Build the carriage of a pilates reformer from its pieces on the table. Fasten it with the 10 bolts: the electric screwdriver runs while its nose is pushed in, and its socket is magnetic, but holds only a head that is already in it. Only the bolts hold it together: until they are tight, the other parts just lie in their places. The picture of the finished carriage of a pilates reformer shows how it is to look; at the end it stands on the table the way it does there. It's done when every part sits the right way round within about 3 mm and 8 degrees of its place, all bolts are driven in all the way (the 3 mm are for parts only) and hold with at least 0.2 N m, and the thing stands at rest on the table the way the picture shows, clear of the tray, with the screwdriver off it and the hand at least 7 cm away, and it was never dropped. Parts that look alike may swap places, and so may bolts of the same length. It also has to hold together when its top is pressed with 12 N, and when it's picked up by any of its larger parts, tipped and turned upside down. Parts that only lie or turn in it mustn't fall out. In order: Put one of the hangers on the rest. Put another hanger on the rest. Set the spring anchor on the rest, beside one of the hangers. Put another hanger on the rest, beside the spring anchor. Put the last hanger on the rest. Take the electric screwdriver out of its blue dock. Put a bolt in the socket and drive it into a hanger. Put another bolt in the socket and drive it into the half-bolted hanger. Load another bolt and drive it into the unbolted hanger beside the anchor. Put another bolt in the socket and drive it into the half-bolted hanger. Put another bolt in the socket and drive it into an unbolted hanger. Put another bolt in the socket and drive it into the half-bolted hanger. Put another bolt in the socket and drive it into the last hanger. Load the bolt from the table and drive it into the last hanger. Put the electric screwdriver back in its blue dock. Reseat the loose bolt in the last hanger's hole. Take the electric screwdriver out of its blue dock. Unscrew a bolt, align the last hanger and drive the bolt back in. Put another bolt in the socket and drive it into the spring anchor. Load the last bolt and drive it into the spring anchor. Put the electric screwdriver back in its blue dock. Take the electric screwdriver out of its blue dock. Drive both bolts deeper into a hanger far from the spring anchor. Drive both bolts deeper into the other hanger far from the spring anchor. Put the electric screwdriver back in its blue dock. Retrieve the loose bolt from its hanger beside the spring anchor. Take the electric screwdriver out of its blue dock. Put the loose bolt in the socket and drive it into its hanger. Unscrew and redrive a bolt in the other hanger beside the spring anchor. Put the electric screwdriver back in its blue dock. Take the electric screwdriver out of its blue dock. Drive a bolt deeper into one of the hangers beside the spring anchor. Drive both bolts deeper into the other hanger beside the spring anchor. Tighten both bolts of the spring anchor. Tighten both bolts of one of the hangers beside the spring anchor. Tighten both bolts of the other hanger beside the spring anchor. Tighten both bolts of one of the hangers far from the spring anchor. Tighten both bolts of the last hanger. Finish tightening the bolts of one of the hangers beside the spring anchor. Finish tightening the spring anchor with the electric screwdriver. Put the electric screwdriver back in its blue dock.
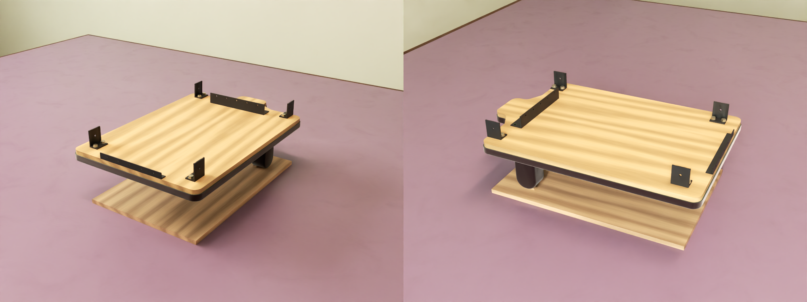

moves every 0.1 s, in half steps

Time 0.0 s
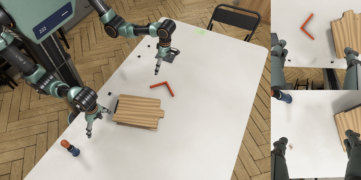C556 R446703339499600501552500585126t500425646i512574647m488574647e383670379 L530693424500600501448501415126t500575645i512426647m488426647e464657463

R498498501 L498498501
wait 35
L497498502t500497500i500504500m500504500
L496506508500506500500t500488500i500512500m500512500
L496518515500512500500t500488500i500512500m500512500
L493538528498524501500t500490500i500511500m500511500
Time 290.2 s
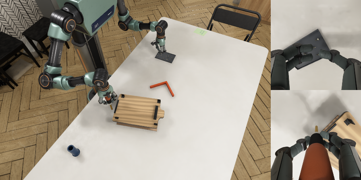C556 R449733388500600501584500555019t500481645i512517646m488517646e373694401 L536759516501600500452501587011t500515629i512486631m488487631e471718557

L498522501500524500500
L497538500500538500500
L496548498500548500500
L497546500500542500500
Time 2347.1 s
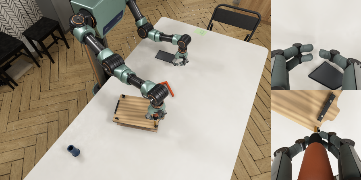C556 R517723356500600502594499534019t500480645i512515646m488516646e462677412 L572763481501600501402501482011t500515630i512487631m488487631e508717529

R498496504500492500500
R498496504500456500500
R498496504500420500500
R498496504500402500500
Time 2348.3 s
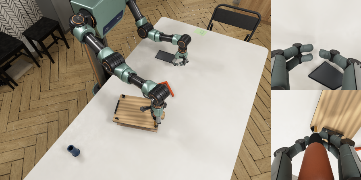C556 R517723355497600501479498598019t500480645i512515646m488516646e463675412 L572763481501600501402501482011t500515630i512487631m488487631e508716529

hold
hold
hold
R498496504500498500500
R498496504500496500500
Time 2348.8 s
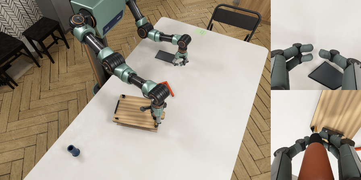C556 R517723355497600501479498598019t500480645i512515646m488516646e463675412 L572763481501600501402501482011t500515630i512487631m488487631e508717529

R498496507499494498500
R498496507499494498500
R496494505500494500500
R498494504500496500500i500475487
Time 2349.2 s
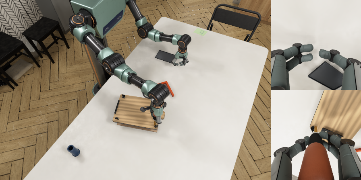C556 R517723355497600501475498597019t500480645i512515646m488516646e463676412 L572763481501600501402501482011t500515630i512487631m488487631e508717529

R498494504500496500500
R498494504500496500500
hold
hold
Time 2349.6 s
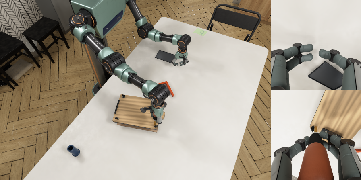C556 R517723355497600501473498596019t500480645i512515646m488516646e464675412 L572763481501600501402501482011t500515630i512487631m488487631e508717529

R496494505499500498500
hold
hold
hold
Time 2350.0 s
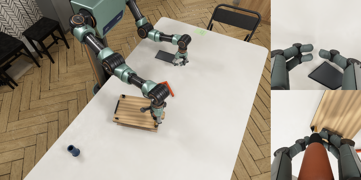C556 R517723355498600501473498596019t500480645i512515646m488516646e463676412 L572763481501600501402501482011t500515630i512487631m488487631e508717529

hold
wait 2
R496492505500504500500
R496492505500512500500
hold
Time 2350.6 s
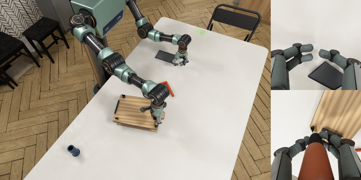C556 R517723355498600501476498597019t500480645i512515646m488516646e463676412 L572763481501600501402501482011t500515630i512487631m488487631e508717529

R498492507499498498500
R498492507500498500500
R496494505500506500500
R498494504
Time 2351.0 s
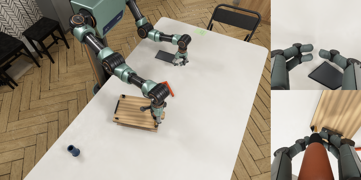C556 R517722355498600501478498598019t500480645i512515646m488516646e463675412 L572763481501600501402501482011t500515630i512487631m488487631e508717529

R498494504500498500500
R498492504
R496492505500500500500
R496494505
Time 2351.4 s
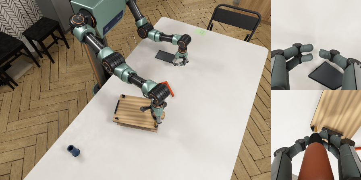C556 R517722355498600501478498597019t500480645i512515646m488516646e463675412 L572763481501600501402501482011t500515630i512487631m488487631e508717529

hold
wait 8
R496494505
R496492505
R496490505
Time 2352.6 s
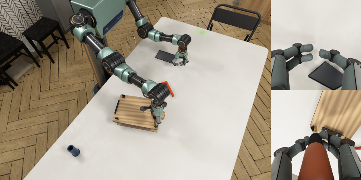C556 R517722355498600502478498598019t500480645i512515646m488516646e463674412 L572763481501600501402501482011t500515630i512487631m488487631e508717529

hold
R496492505
hold
hold
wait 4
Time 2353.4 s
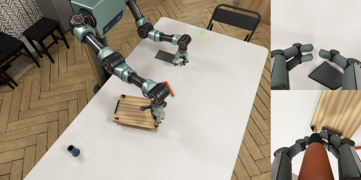C556 R517721355498600502478498598019t500480645i512515646m488516646e463674412 L572763481501600501402501482011t500515630i512487631m488487631e508717529

R498494507498506501500
R496492505498542501500
R496492505499582498500
R496490505499606498500
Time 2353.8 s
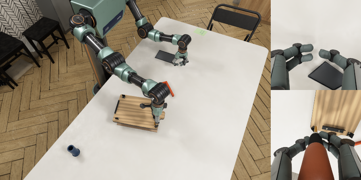C556 R517721355498600501506499600019t500480645i512515646m488516646e463675412 L572763481501600501402501482011t500515630i512487631m488487631e508717529

R496492505500612500500
R499490506500610500500
R498492507500612500500
R498492507500610500500
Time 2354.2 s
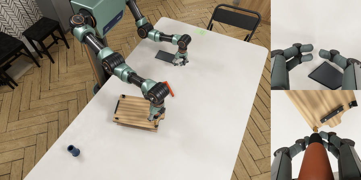C556 R517720355499600502575499566019t500480645i512515646m488516646e463675412 L572763481501600501402501482011t500515630i512487631m488487631e508717529

R496492505500610500500
R498490504500610500500
R496490505500610500500
R496488505500612500500
